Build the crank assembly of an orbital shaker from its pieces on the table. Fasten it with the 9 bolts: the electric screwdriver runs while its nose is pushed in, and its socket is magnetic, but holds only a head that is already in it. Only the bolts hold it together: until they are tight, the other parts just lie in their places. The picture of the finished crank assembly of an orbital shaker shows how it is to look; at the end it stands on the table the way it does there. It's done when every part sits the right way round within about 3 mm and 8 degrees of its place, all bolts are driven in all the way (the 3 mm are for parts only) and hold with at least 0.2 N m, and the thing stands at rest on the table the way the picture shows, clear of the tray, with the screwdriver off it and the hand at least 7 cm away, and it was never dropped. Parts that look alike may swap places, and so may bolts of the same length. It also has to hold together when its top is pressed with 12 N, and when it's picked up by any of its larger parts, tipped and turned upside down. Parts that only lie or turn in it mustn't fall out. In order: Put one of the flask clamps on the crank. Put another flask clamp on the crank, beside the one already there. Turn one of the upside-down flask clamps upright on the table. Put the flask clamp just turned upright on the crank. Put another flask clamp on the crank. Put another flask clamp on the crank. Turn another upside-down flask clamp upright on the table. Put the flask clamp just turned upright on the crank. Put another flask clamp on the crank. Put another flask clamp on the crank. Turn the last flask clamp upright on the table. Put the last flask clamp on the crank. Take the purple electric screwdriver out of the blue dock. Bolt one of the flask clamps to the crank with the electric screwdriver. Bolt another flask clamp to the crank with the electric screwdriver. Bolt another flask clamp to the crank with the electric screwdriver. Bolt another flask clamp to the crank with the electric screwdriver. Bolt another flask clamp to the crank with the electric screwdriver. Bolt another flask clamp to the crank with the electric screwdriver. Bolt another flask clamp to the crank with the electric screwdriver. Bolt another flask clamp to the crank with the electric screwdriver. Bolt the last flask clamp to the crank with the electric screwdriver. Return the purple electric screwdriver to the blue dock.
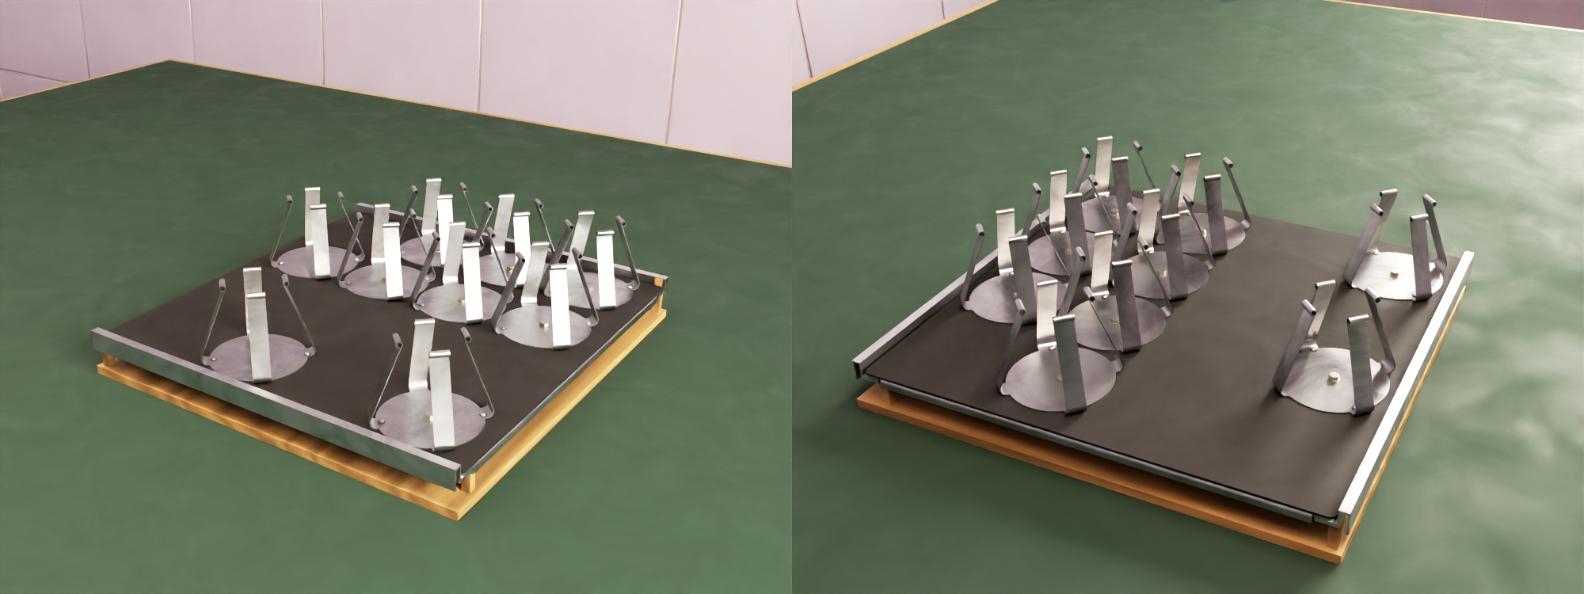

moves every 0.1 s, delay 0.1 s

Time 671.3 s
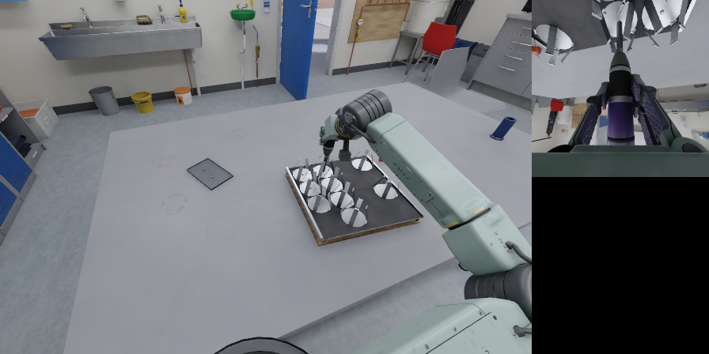C542 R549596401499569572400498500032e583581278

hold
hold
R498505500500500500500
hold
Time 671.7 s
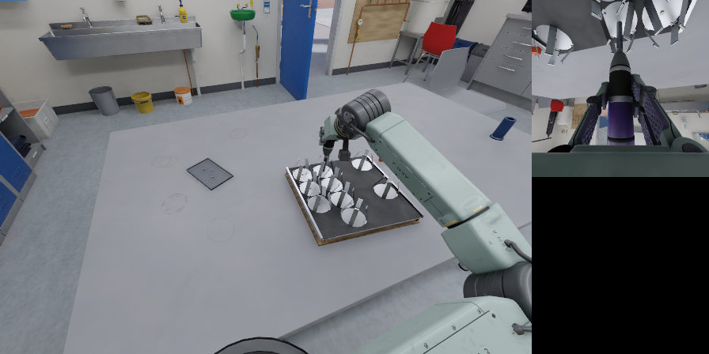C542 R548596401499569572400499500032e583581278

R499506500
R500506501
hold
hold
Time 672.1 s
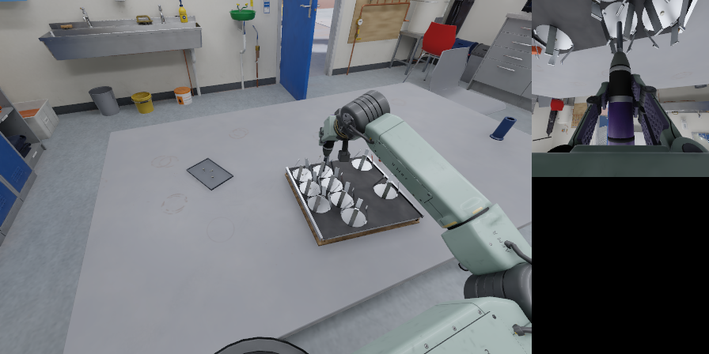C542 R548596401499569572400499500032e583581278

hold
hold
hold
hold
